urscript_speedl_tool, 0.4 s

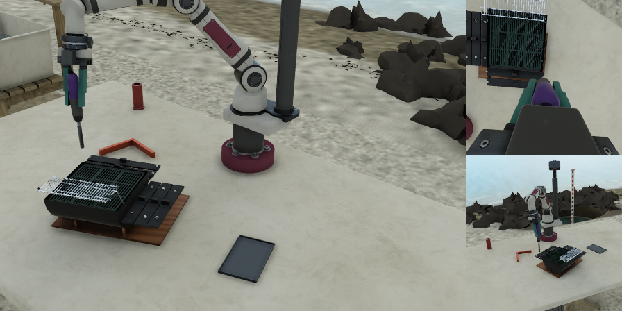R -412 558 1289, -6 97 -25, -97 0 25, 29. Camera 839, 1 49 87, 100 -1 0

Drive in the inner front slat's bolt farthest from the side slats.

speedl(in_tool([-0.005, 0.007, 0.024, 0.01, 0.03, 0.00]), a=5)
rq_move(254)
